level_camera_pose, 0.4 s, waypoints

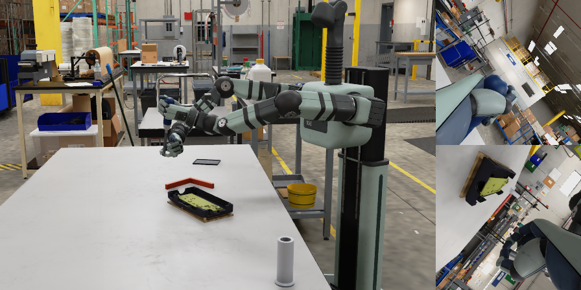R -199 437 1811, -68 24 -70, 72 0 -70, 0, tips 15 32 90, 16 42 92, 5 38 53, -9 36 47. L -204 237 1802, -72 -39 58, 61 5 79, 0, tips 30 -55 85, 16 -29 64, 4 -27 62, -7 -24 58. Base. Camera 589, 0 22 98, 100 1 0
R450609703432524430572500430000t500500500i500500500m500500500r500500500 L449559701428461558561505579000t500500500i500500500m500500500r500500500 B500500500

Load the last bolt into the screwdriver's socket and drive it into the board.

R451609702t501510495i502490494m500500501 Lt498492494i501493478m501490484r498486486
